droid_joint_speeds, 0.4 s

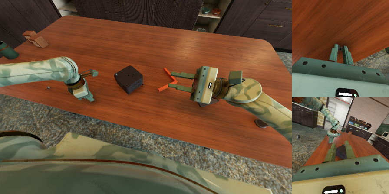R joints 56 52 -59 125 -51 33 -113, 411 -22 222, 1 100 -1, 85 0 53, 28. L joints 73 85 -84 129 98 -88 22, 362 371 18, 0 0 -100, -76 -65 0, 17. Torso joints 224. Base. Head 14 60. Camera 182 16 480, 48 12 -87, 24 -97 0

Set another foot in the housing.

[-0.01, 0.00, 0.00, -0.01, 0.00, 0.01, -0.01, 0.74, 0.34, -0.23, 0.18, -0.05, 0.54, -0.56, 0.36, 0.88, 0.002, 0.000, 0.000, 0.000, 0.00, 0.00]
